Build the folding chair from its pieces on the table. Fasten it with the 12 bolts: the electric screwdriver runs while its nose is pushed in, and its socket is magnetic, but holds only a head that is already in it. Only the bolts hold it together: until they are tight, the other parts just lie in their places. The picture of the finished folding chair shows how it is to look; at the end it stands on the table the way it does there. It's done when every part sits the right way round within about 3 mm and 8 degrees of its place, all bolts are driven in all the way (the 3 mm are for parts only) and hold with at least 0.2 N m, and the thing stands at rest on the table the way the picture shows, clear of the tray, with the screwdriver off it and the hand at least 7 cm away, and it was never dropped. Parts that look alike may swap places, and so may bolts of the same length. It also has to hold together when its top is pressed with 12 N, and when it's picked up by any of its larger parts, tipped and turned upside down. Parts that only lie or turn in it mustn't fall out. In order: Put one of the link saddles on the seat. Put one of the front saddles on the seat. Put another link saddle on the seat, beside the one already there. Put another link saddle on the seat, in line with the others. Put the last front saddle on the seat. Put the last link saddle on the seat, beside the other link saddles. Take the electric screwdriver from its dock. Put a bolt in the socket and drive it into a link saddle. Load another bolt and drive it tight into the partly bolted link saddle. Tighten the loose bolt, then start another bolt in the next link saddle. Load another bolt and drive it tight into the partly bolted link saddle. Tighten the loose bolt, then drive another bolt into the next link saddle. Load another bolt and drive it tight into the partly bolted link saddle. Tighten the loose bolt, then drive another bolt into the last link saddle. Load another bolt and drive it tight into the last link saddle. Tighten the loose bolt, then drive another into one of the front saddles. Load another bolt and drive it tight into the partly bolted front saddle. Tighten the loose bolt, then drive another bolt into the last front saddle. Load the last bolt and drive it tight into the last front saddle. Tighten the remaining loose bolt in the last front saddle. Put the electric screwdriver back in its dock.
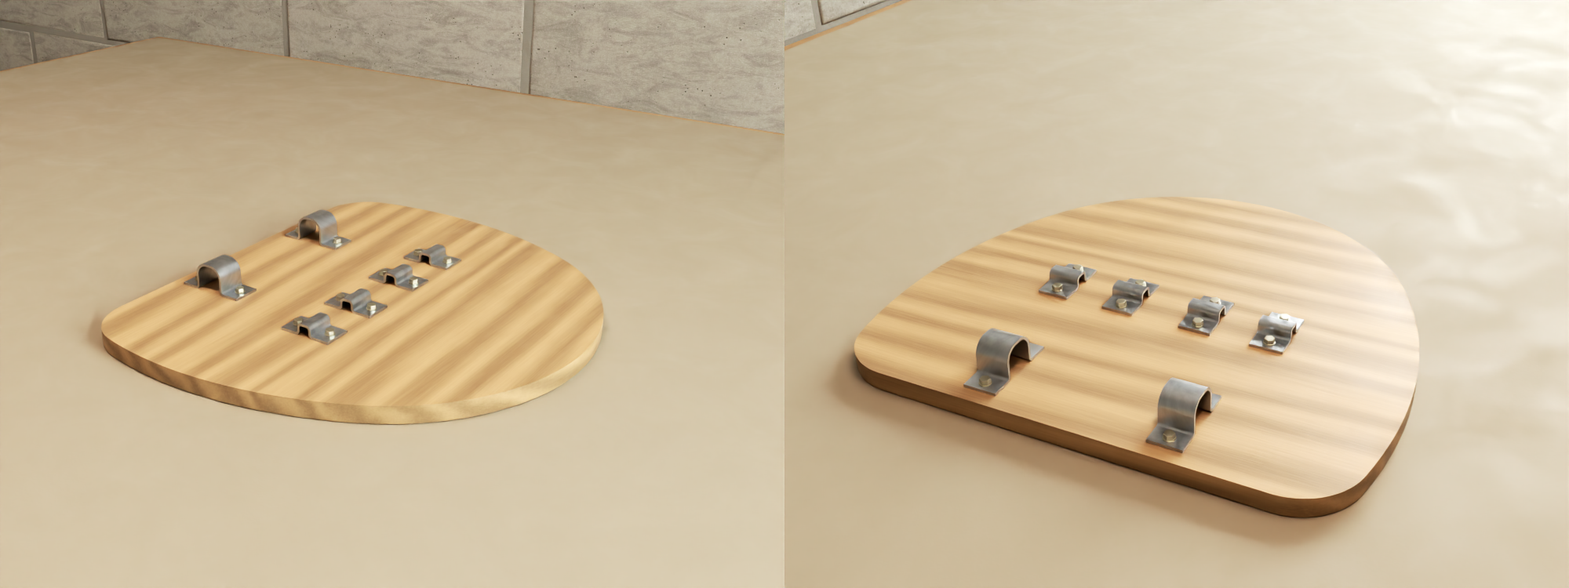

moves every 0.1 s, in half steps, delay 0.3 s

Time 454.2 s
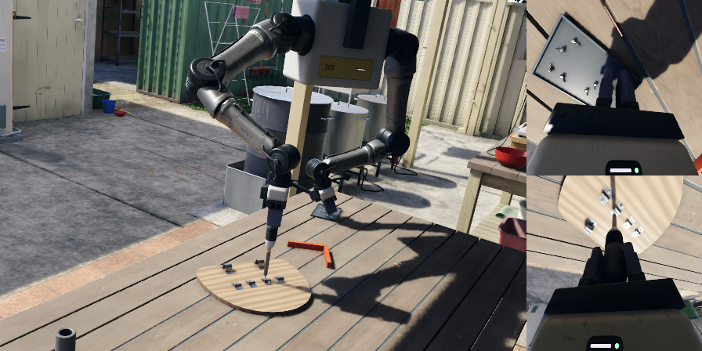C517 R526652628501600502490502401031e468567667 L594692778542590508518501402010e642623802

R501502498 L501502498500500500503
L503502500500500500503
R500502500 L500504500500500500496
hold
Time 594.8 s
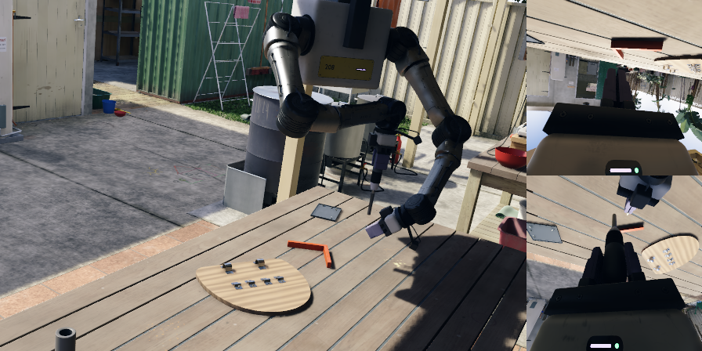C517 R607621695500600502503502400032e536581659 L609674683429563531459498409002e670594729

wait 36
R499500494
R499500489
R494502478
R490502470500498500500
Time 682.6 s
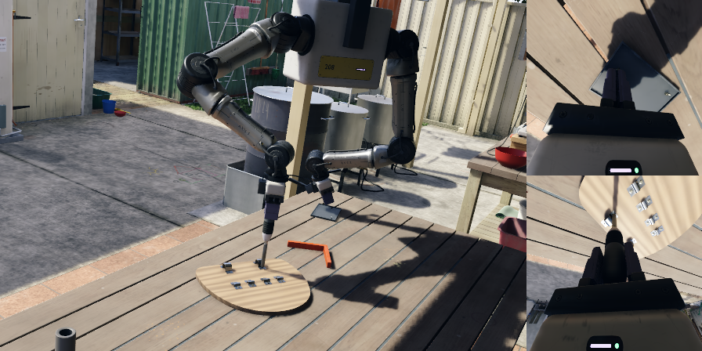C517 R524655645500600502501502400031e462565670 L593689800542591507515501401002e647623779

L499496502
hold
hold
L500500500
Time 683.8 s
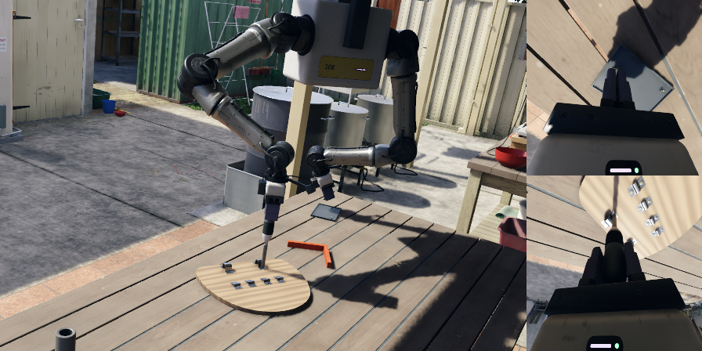C517 R525655645500600502501502400031e462565670 L593686800542590507515501401002e647623779

R498456499
R500478500
hold
hold
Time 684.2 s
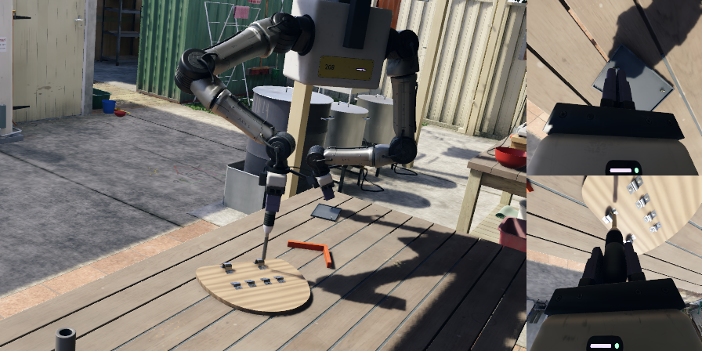C517 R524646645500600501501501400031e459560671 L593686800542590507515500401002e647623779

hold
hold
hold
hold
hold
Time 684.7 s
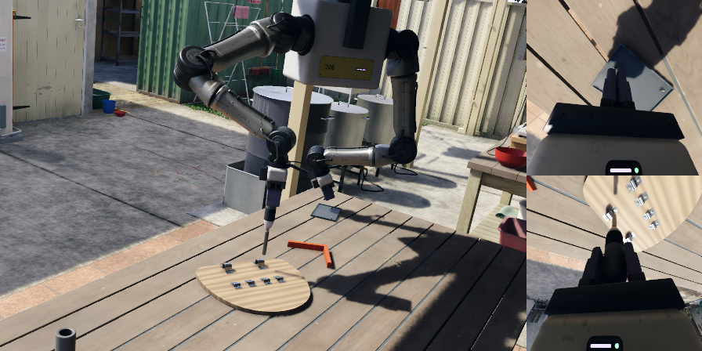C517 R524645645500600501501501400031e458560671 L593686800542590507515501401002e647623779

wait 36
L500500497
L501496486502502504500
L503494470504504508500
L510492444508506516500
L514490423509508524500e553478440
L516490404511508531500
R503496500 L513492397513510533500
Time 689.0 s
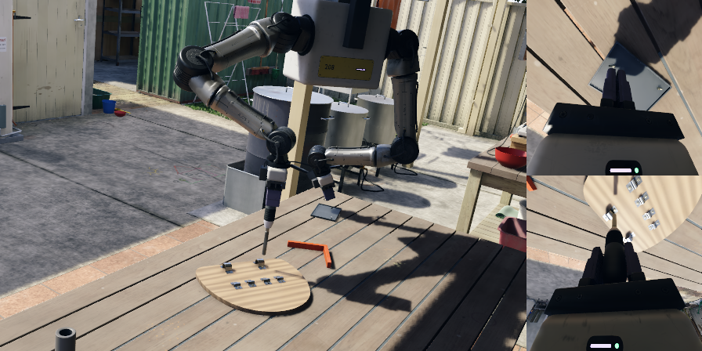C517 R524645645500600501501501400031e458560671 L594685795538592508513503401002e651622774

R512494507500502500500 L515492395512512534500
R527490518500506500500 L517494395510512536500e562452439
R551484532500510500500 L520492395509512534500
R573478543500512500500e538516476 L519490396508512536500
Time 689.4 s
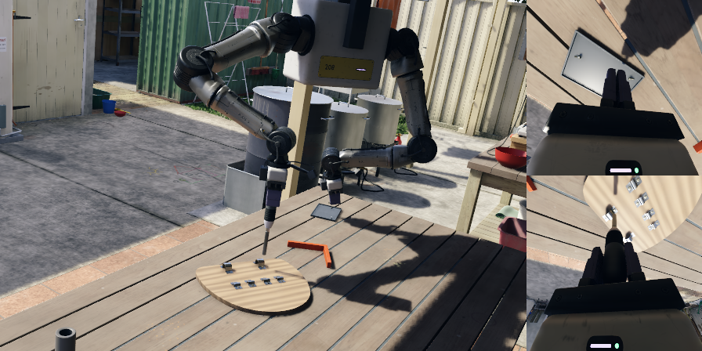C517 R525644646500600501500501400031e459560671 L597684775518597514504514401002e665614760

R584474552500514500500 L516488397508512536500
R590472554500516500500 L516486394505510536500
R591474555500516500500 L513484394505510536500
R593474556500516500500 L516482397505512536500
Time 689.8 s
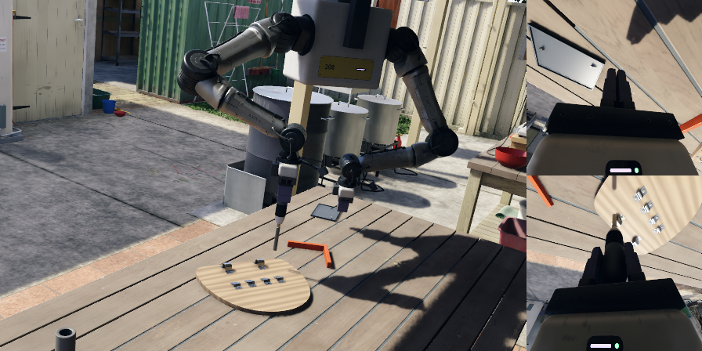C517 R537641653500600501493501400031e466564667 L600683753494598521490520403002e676604749

R592474558500516500500 L516484394502512537500
R591474555501516498500e584534476 L517486392502510537500
R589474555501516498500 L516486394499510537500
R589474555500516500500 L514486393499510537500
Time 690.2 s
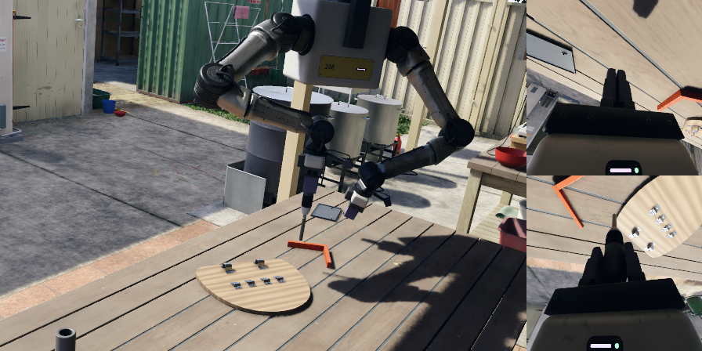C517 R556635665500600501481501402031e481572661 L604680730470592526477519405002e681594740

R592474558500516500500 L515486391498508539500
R593476556500516500500 L515484391496508538500
R591472555501516498500e607522501 L516484404496508535500
R590470556501516498500 L513484417497506530500
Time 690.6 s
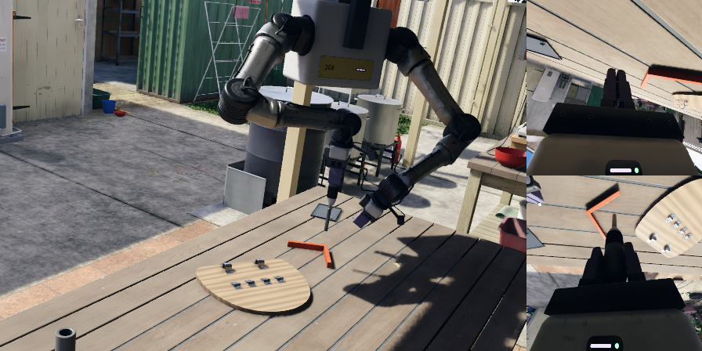C517 R576630677501600501469501405031e501580658 L607677706448580529466512407002e680593736

R587472554500516500500 L509488439497504523500
R580478551500514500500 L506492462496504515500
R560484536501510498500 L503498482498502506500
R537488524501508498500
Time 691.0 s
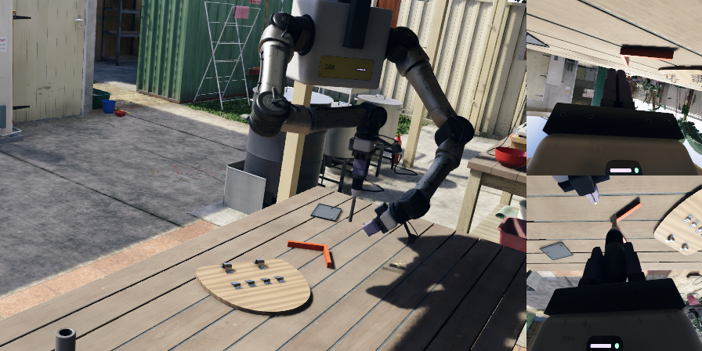C517 R595624689501600501457501409031e524584660 L610674686431566530460501408002e671596732

R517494511500504500500
hold
hold
hold
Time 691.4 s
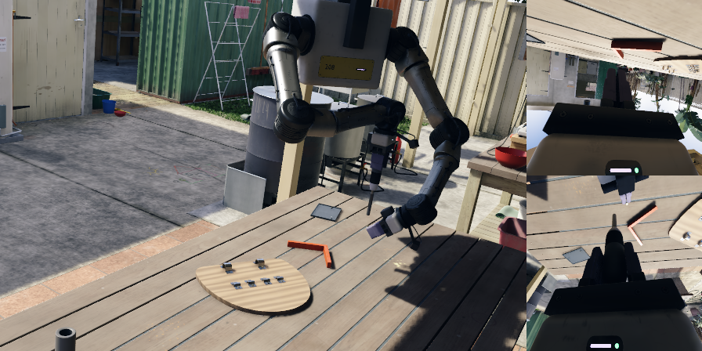C517 R607622697501600501451502413031e535586662 L610674683429563531459498409002e670596731

hold
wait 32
R499498494500502500500
R499498489
R494502478500504500500
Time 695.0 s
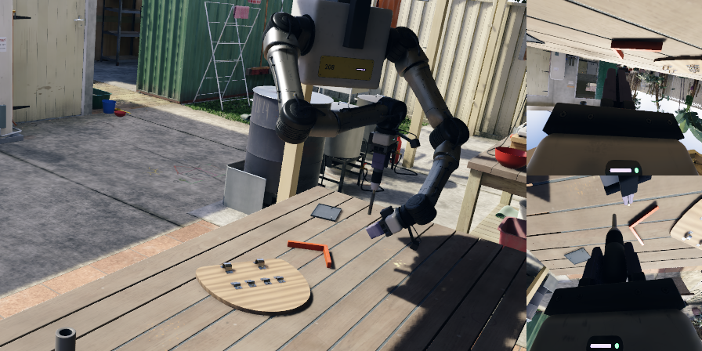C517 R607622697501600501451502413031e535586662 L610674683429563531459498409002e670596731

R493504467500506500500
R490508460500508500500
R492510461500508500500
R493512472
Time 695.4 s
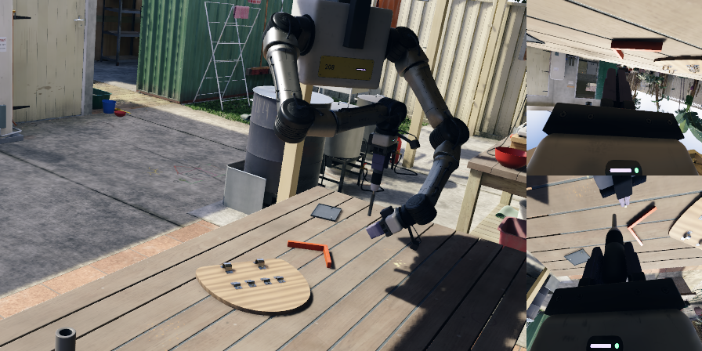C517 R606622692501600501448502414031e533586661 L610674683429563531459498409002e670596731

R496512482500502500500
R499510492
R500508497 L500498500
hold
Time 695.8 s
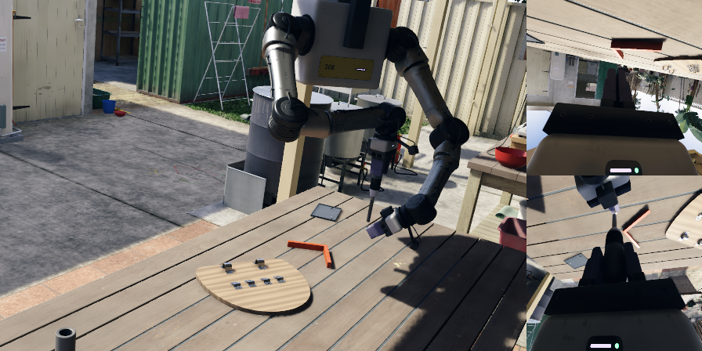C517 R605625686501600501445502416031e529585661 L610674683429563531459498409002e670596731

hold
hold
hold
hold
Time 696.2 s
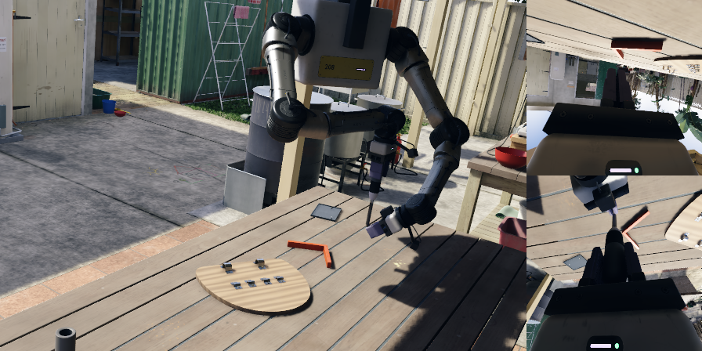C517 R604626686501600501445502416031e529586661 L610674683429563531459498409002e670596731

hold
R502500501
R501502498
R501502498
R500502500
R500500500
R498500499
hold
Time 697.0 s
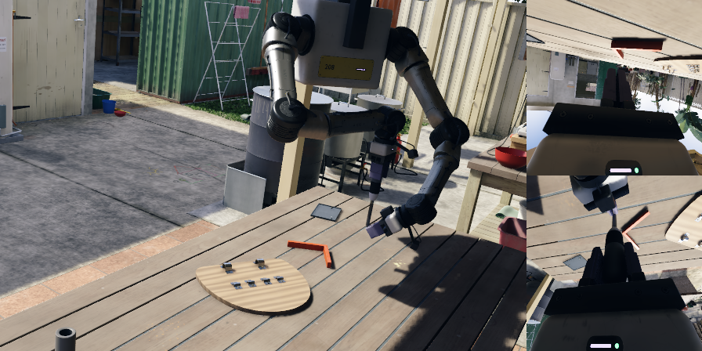C517 R605627686501600501445502416031e529586661 L610674683429563531459498409002e670596731

R501498498
R502498501
hold
R500498500498480499500
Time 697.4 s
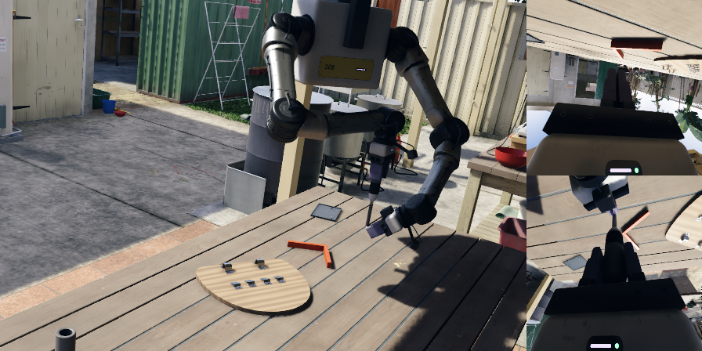C517 R604627686501600502445502416031e528586661 L610673683429563531459498409002e670596731

R500500500500460500500e504480485
R500500497500482500500
R500500497500528500500
R500500500497554500500
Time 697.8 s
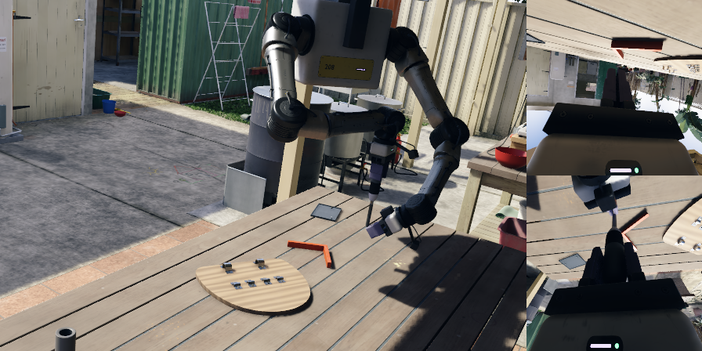C517 R604627686501600502458502409031e529584660 L610674683429563531459498409002e670596731

R502500501497558500500
R502500501498522499500
R501500498500474500500
R500500497500464500500
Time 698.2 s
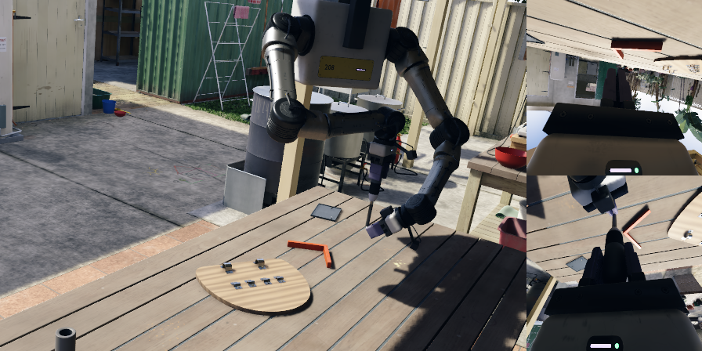C517 R605628686501600501433501426031e529587662 L610674683429563531459498409002e670596731

hold
hold
hold
hold
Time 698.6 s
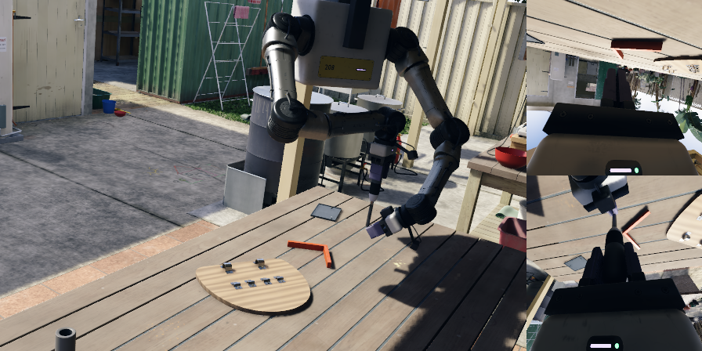C517 R605628686501600501445502417031e529586661 L610674683429563530459498409002e670596731

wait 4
L500498500500500503514
L500500500499500502510
R500500500 L500500500500500500500
Le499494494
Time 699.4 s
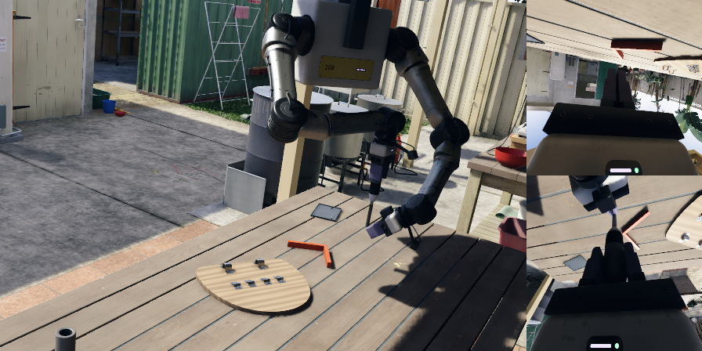C517 R605628686501600501445502417031e529586661 L610674683429563530459498409002e670596731

L501500498500500500504
R500494500 L505500496
R500488500 L512500494
R492482497500498500500 L524502491
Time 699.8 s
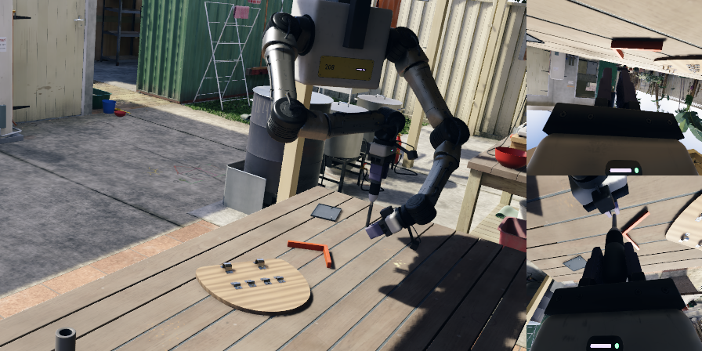C517 R605628686501600501445501417031e529586661 L610674683429563530459498409012e670596730

R479482491500496500500 L534504488498500499510
R459490484500494500500 L533508500493502492500
R438498475500490500500 L523512520485502486500
R422508470500488500500 L506518548476502479500
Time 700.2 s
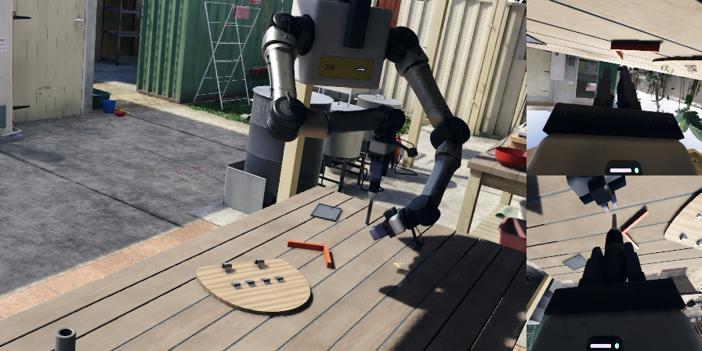C517 R603625685501600501446501416031e527585660 L615674681429563530459497409023e670595730

R410516466500486500500 L488520574469504471500e565478540
R408522465502486501500e401476497 L477518586466506469500
R416522466502486501500 L476514580469506471500
R424520467499486502500 L477514576471506473500e521488511
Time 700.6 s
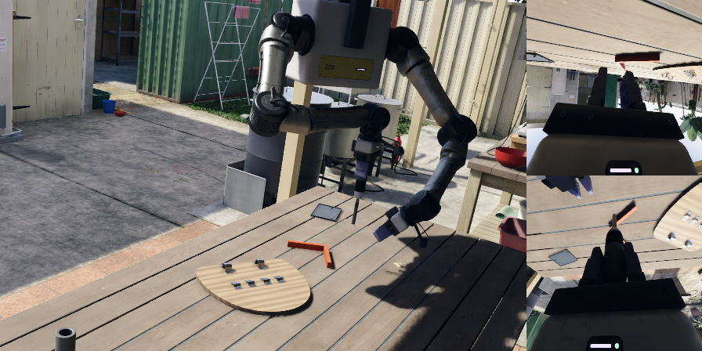C517 R587627679502600501453502412031e510582658 L617677690440578520456489411024e681592737

R426518471499488502500 L479516577473506472500
R427516477500488500500 L476514577473506472500
R422518473500488500500 L475516579473506469500
R414520467500486500500 L474520586471508463500
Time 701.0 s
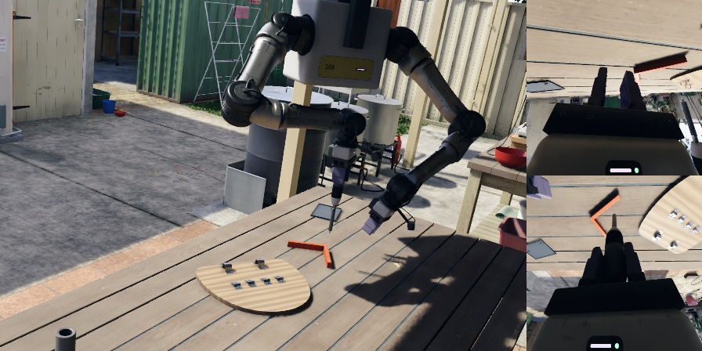C517 R570631672501600501462501407031e492577660 L612680707459591504448480417024e686590741

R407520464500484500500 L472520592469508458500
R404522461499484502500 L471514597469508458500
R404524461500484503500e428456528 L473510598470508457500
R404524461500484500500 L477506596472508454500
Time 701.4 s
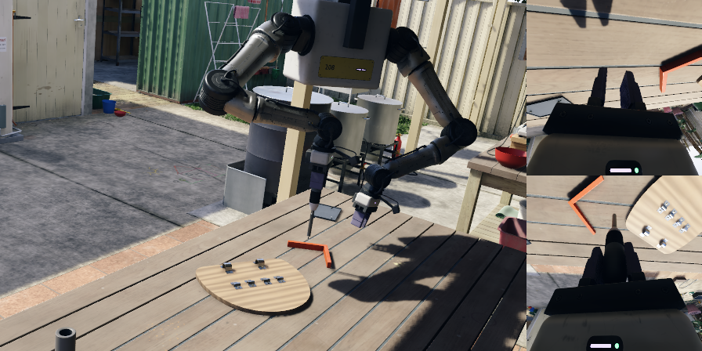C517 R552636665501600501472502404031e474571664 L606682726483597485438478424024e682601753

R407520464500486500500 L474506596474508452500
R412518470499488502500 L471506597476508452500
R431514475499490502500 L474508593480508454500e415552566
R453510482500492500500 L478512581482506458500e423542584
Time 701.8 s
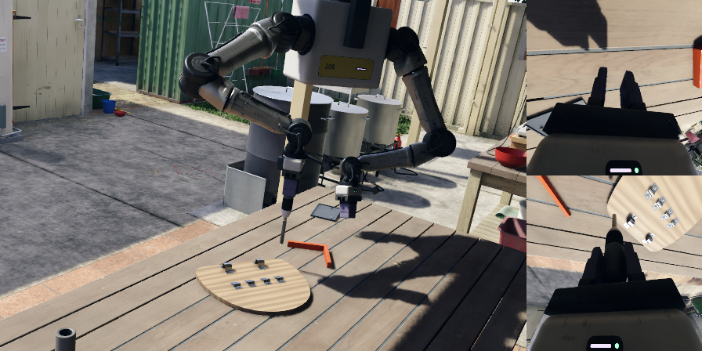C517 R531641657501600502484502401031e460562671 L600683747512593465428484432024e669613765

R474506488 L484514571486504466500e434530586
R489502494500498500500 L490512550491504476500e452516569
L495510526494502485500
R501496498 L497506510e486504522
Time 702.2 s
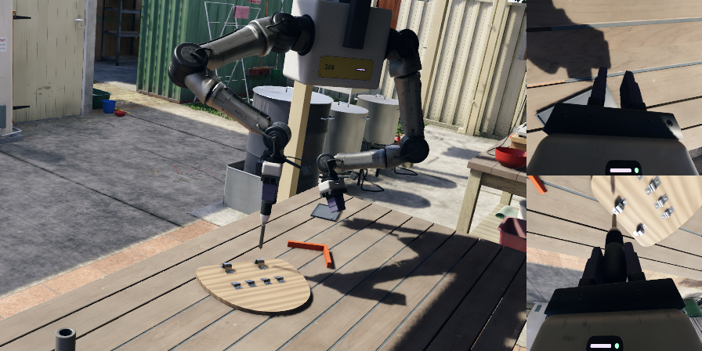C517 R520644653501600502490502401031e454558675 L594685765536580452422497437024e653622781

hold
hold
hold
hold
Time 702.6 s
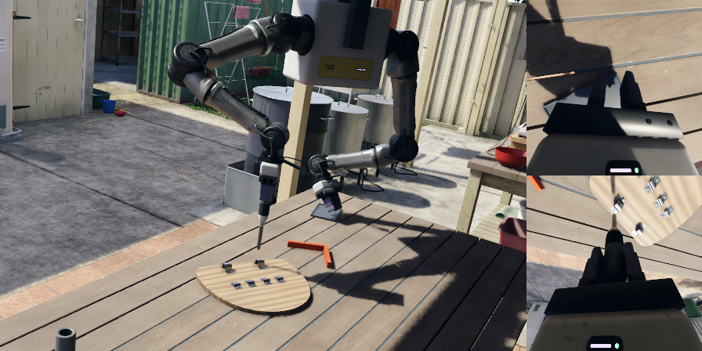C517 R520644653500600501490501401031e453558675 L593686769541576450422501438024e649623787

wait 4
L500500500500500500494
L500502500e500500510
L500506500e499498517
L502508501500502500500e498498519
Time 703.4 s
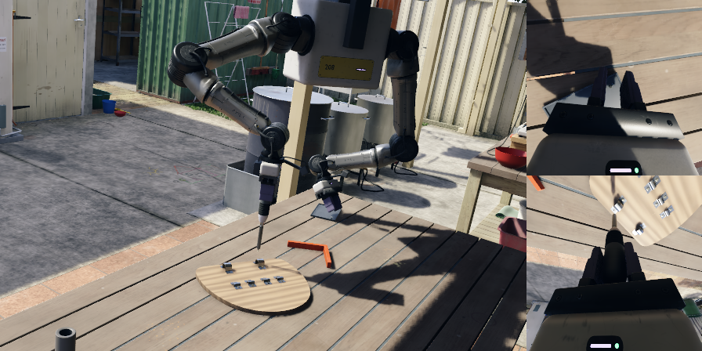C517 R520644653500600501490501401031e453558675 L594686769541576450422501438024e649623787

L500508500500502500494
L500510500500502500500
L500510500500502500500
L500512500
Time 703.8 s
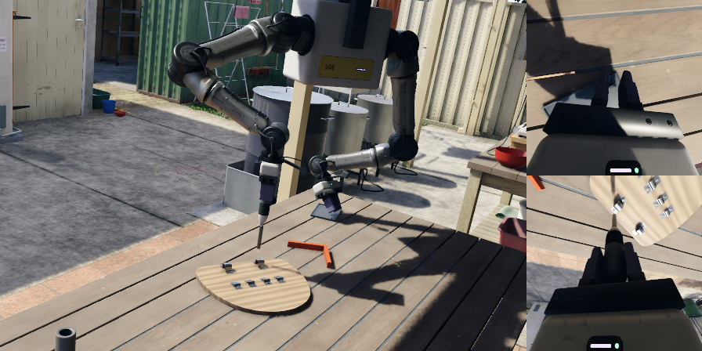C517 R520644653500600501490501401031e453558675 L594687769541576450421501438014e649623790

L500512500
L497512500
L498510499500502500503
L500506500
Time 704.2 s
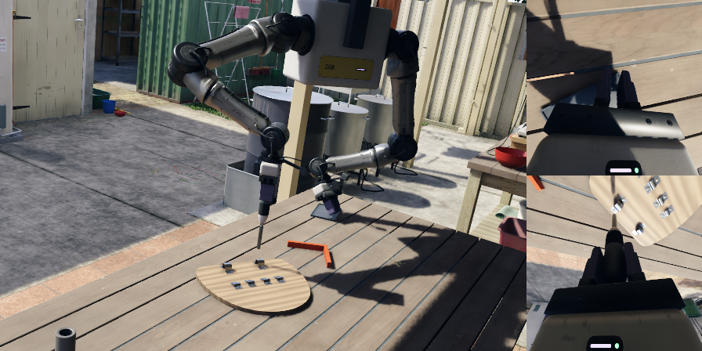C517 R520644653500600501490501401031e453558675 L594690769540576449421501439014e648623790

L501504498500500500500
L500504500
L500504500500500500503
L500504500500500500494
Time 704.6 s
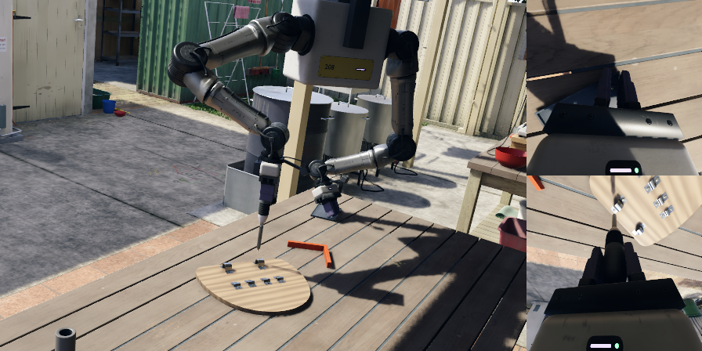C517 R520644653500600501490501401031e453558675 L594692769540576449420501440014e647623790

hold
L500502500
L500502500
L500502500500500500497
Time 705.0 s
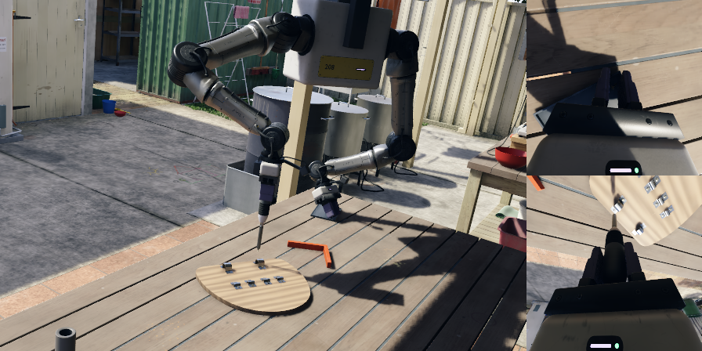C517 R520644653500600501490501401031e453558675 L594693769540576449421501439017e647623790

hold
L500502500500500500497
hold
hold
